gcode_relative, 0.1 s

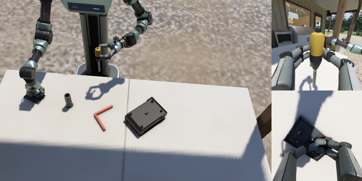R 562 -289 766, 0 -1 -100, -35 94 0, 0, tips 0 -4 128, 12 4 130, -12 1 129. L 428 111 1061, 64 -77 0, -77 -64 2, 30, tips 0 23 144, 12 -24 146, -12 -24 146. Base. Camera 1479 286 2164, -59 4 -81, -3 100 7

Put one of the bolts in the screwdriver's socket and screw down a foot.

T2 G91 G1 X0.0 Y0.0 Z0.0 A0.0 B0.0 C0.0 S15.1
